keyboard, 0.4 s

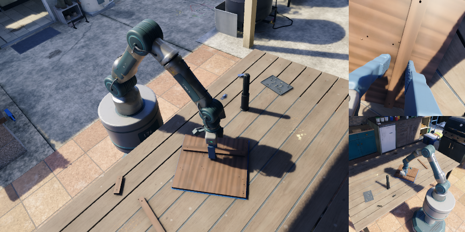R 34 985 709, 0 100 0, 22 0 98, 40. Base. Camera 1770, -11 72 69, 99 15 0

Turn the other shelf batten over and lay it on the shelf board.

> d1 r1 w2
